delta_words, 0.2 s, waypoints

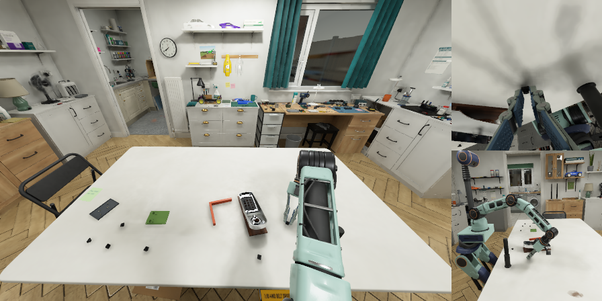R 314 693 443, -32 78 -54, 86 0 -51, 15. Base. Head 1 33. Camera 725, 0 54 84, 100 0 0

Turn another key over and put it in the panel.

R left 2 up 4 near 4 tipaway 13 tipright 8 close 5 B500500500 E500500
